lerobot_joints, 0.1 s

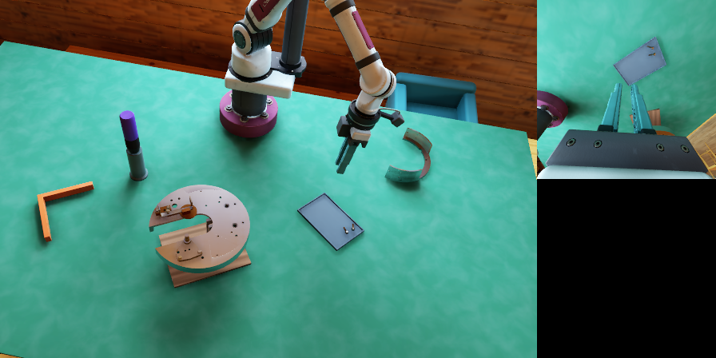R joints -51 24 104 -28 64 118, 266 271 160, 8 -12 -99, 98 19 6, 16. Camera 1067 175 1042, -63 -6 -77, -18 98 7
{"j1.pos": -50.6, "j2.pos": 24.3, "j3.pos": 104.1, "j4.pos": -27.5, "j5.pos": 63.8, "j6.pos": 118.4, "grip.pos": 20}

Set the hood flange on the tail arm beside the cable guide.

{"j1.pos": -56.3, "j2.pos": 27.3, "j3.pos": 100.3, "j4.pos": -24.4, "j5.pos": 63.0, "j6.pos": 118.7, "grip.pos": 20}
